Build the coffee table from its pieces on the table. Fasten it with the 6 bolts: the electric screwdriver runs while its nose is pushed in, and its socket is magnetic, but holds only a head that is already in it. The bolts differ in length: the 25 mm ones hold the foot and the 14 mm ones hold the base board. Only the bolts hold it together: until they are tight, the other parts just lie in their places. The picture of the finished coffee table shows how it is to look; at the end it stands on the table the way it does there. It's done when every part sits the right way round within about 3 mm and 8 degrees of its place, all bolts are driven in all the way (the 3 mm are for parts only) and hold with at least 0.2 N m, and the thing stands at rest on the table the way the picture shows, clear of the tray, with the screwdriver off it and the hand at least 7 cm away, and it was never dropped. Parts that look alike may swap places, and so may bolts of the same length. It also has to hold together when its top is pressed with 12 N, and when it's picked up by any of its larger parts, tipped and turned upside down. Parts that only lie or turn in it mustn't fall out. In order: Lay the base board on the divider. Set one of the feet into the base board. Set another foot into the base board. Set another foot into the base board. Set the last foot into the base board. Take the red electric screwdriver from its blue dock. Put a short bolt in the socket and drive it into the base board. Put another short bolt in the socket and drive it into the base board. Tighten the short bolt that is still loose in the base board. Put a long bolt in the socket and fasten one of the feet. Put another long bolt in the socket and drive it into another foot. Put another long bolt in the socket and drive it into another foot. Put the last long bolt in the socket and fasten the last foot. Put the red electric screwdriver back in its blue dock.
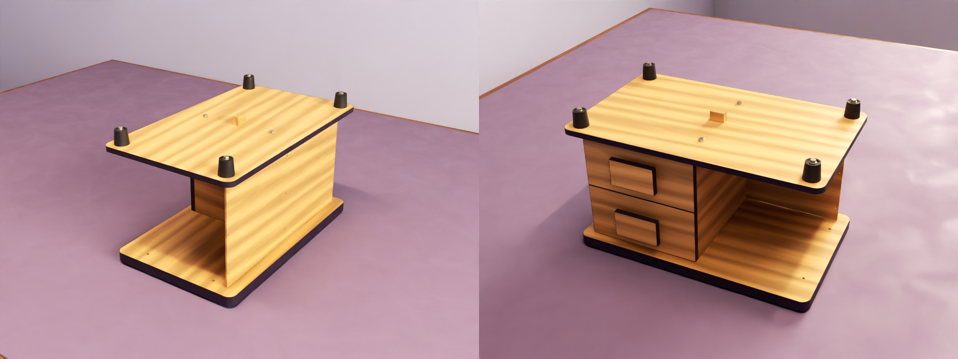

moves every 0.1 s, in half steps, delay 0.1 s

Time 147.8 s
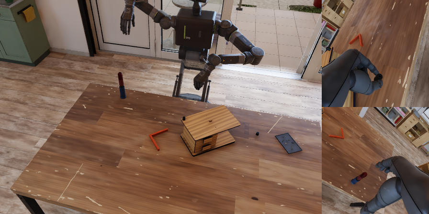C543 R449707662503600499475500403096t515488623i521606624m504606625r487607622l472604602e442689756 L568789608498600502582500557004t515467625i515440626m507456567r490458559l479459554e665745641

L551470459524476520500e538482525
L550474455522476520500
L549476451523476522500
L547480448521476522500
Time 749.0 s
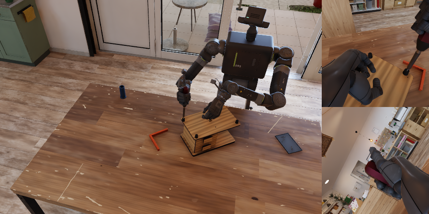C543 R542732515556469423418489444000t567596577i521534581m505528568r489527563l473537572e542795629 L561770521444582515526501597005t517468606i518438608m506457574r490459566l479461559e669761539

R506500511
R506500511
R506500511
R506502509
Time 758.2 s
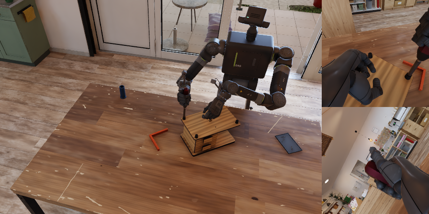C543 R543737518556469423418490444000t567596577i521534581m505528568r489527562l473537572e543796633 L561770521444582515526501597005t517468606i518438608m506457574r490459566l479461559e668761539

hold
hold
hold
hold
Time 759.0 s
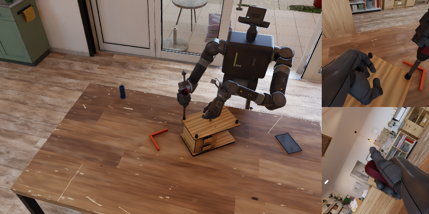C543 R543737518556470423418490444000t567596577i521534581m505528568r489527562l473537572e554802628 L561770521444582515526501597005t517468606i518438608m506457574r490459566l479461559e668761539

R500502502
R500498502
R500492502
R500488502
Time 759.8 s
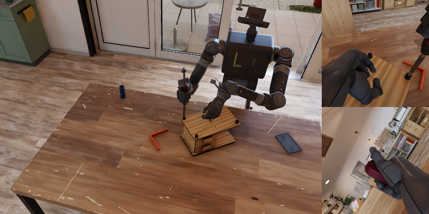C543 R543729518556469423418490444000t567596577i521534581m505528568r489527562l473537572e554801622 L561770521444582515526501597005t517468606i518438608m506457574r490459566l479461559e668761539

R505446503
R502462502
R502480502
hold
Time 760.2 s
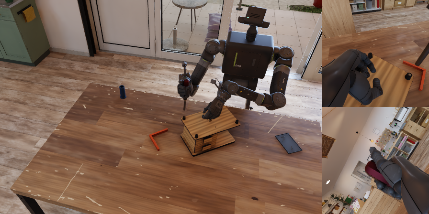C543 R543722518556469423418490444000t567596577i521534581m505528568r489527562l473537572e553798616 L561770521444582515526501597005t517468606i518438608m506457574r490459566l479461559e669761539

hold
hold
hold
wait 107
B500503500
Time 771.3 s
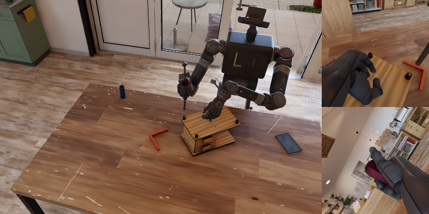C543 R543722518556469423418489444000t567596577i521534581m505528568r489527562l473537572e553799616 L561770521444582515526501597005t517468606i518438608m506457574r490459566l479461559e669761539

B500511500
B500524500
B499537500
B499548500
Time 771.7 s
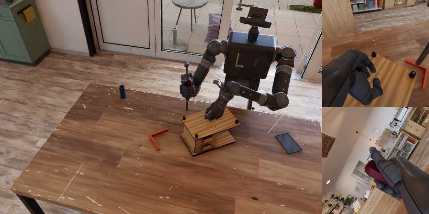C543 R551722516556469423418490444000t567596577i521534581m505528568r489527562l473537572e563799613 L569770519445582514526501597005t517468606i518438608m506457574r490459566l479461559e679761537

B499556500
B499560500
B499561500
B499559500
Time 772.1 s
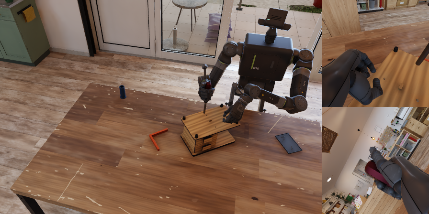C543 R577721509556469423418489444000t567596577i521534581m505528568r489527562l473537572e587799607 L596770512444582515526500597005t517468606i518438608m506457574r490459566l479461559e703761531

B499553500
B499546500
R500496502 B500534500
B500522500
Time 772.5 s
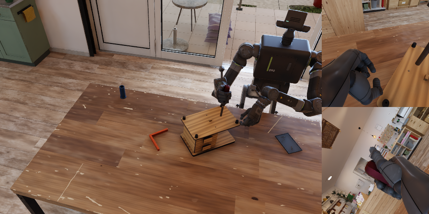C543 R598721504556470423418489444000t567596577i521534581m505528568r489527562l473537572e607799602 L616770507444582515526501597005t517468606i518438608m506457574r490459566l479461559e722761526

B500509500
hold
hold
hold
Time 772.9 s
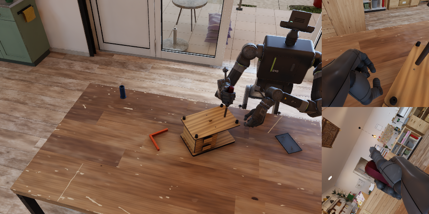C543 R598722504556469423418490444000t567596577i521534581m505528568r489527562l473537572e609798602 L616770507445582515526501596005t517468606i518438608m506457574r490459566l479461559e724761525

hold
hold
hold
hold
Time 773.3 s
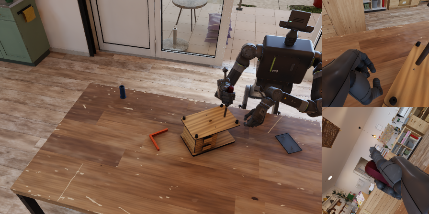C543 R599721503556469423418489444000t567596577i521534581m505528568r489527562l473537572e609798602 L617770506444582515526501597005t517468606i518438608m506457574r490459566l479461559e725761525

hold
hold
hold
hold
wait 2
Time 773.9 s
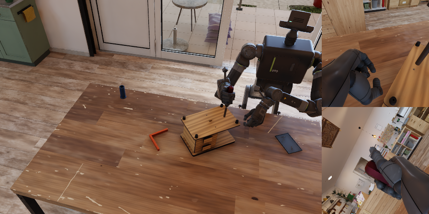C543 R599722504556469423418489444000t567596577i521534581m505528568r489527562l473537572e609798602 L617770506444582515526501597005t517468606i518438608m506457574r490459566l479461559e724761525

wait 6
L505498503500502500500
L512504510500506500500t501496499i501504499m500500499r500500499l500500499
L523510522500512498500t501492497i502508497m500500497r500500497l500500498
L538518537499524496500t501489495i502510495l501500497
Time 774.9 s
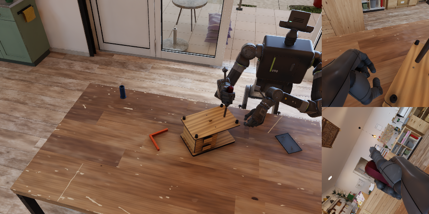C543 R599722504556469423418489444000t567596577i521534581m505528568r489527562l473537572e609798602 L619772509446582517530500595000t518464605i519442607m506457573r490459565l479461558e727762525

L550524547497532496500t499502501i499498501m500500502r500500501l500500501
L557528552497536496500t499506503m500500502
L559530549497538495500m500500502
L558530546497540495500m500500501
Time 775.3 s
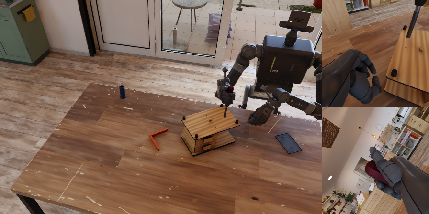C543 R599722504556469423418489444000t567596577i521534581m505528568r489527562l473537572e609798602 L632779520455585529556501583002t517466606i518440608m506457574r490459566l479461559e739767524

L558530544497540495500e562504496
L555528540497538495500
L554530534497538495500
L553532528497538496500
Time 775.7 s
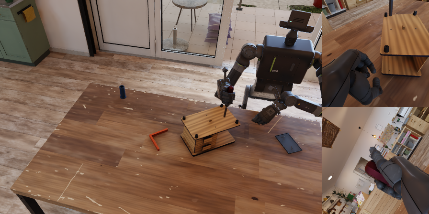C543 R599722504556469423418489444000t567596577i521534581m505528568r489527562l473537572e609798602 L642785527466587536574501567003t517466606i518440608m506457574r490459566l479461559e752768524

L554532524495540497500
L551532520495540497500
L549532519495538497500
L546530515495538497500
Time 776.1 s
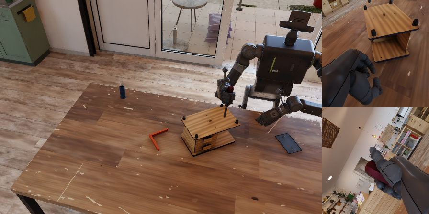C543 R599722504556469423418489444000t567596577i521534581m505528568r489527562l473537572e609798602 L654793532481589541591501541003t517466606i518440608m506457574r490459566l479461559e761768524

L547528511495538497500
L544528506494538499500
L544530504494540499500
L543532500494540499500
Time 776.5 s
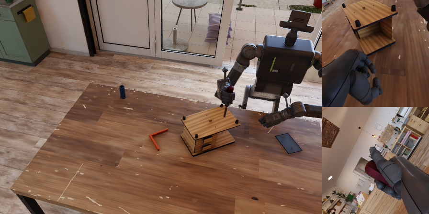C543 R599722504556469423418489444000t567596577i521534581m505528568r489527562l473537572e609798602 L663798533492591541598501517003t517466606i518440608m506457574r490459566l479461559e766768525

L544532495494538499500
L541532490494538499500
L540530486494538499500
L539530482494540501500
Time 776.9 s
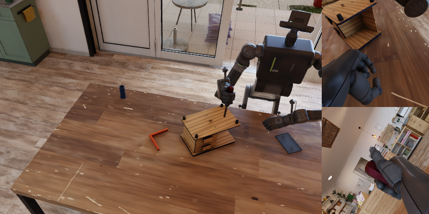C543 R599722503556469423418489444000t567596577i521534581m505528568r489527562l473537572e609798602 L673806530505593537599500486003t517466606i518440608m506457574r490459566l479461559e768769526

L540530478492540502500
L538530474492538502500
L535530471494538501500
L535530469494538501500
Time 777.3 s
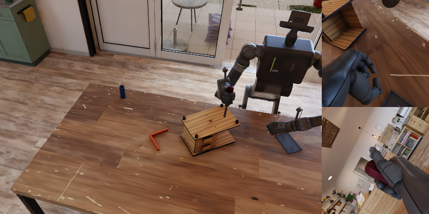C543 R599722504556469423418489444000t567596577i521534581m505528568r489527562l473537572e609798602 L680812524512594532593501463003t517466606i518440608m506457574r490459566l479461559e766769525

L534530465495540503500
L533530459495538503500
L529528460495536503500
L522522469495528503500
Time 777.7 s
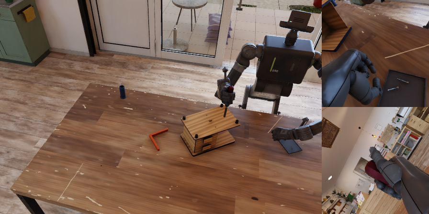C543 R599722503556469423418489444000t567596577i521534581m505528568r489527562l473537572e609798602 L686819515518595524579501439003t517466606i518440608m506457574r490459566l479461559e761768524

L516514478496520503500
L510506490
hold
hold
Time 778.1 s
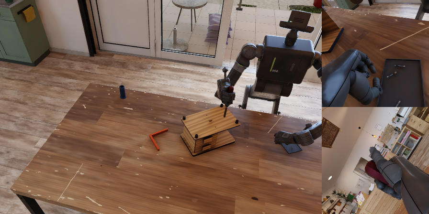C543 R599722504556469423418489444000t567596577i521534581m505528568r489527562l473537572e609799602 L688821512518596521574501432003t517466606i518440608m506457574r490459566l479461559e759768524

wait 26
Lt500502500i500498500
L507500507
L517504513500502500500t500501500
L527508523e529500504
